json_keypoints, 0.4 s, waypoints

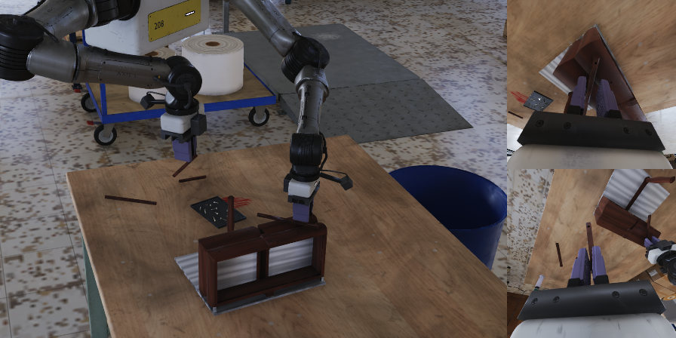R 378 -332 424, 2 5 -100, -13 99 4, 8. L 519 -58 193, 0 0 -100, 25 -97 0, 20. Base. Camera 1321 -1506 1174, -49 74 -46, 83 56 2
{"right": {"points": [376.3, -337.8, 543.4, 379.9, -345.8, 423.0, 376.4, -318.3, 424.2]}, "left": {"points": [518.3, -57.7, 312.6, 523.7, -77.0, 192.6, 513.9, -38.1, 192.6]}, "base": [0.0, 0.0, 0.000]}

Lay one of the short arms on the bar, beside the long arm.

{"right": {"points": [404.9, -294.4, 573.0, 411.0, -275.2, 454.3, 399.8, -258.8, 458.1]}, "left": {"points": [477.4, -34.4, 384.2, 512.6, -67.5, 271.3, 506.6, -15.9, 266.4]}, "base": [0.0, 0.1, 0.000]}
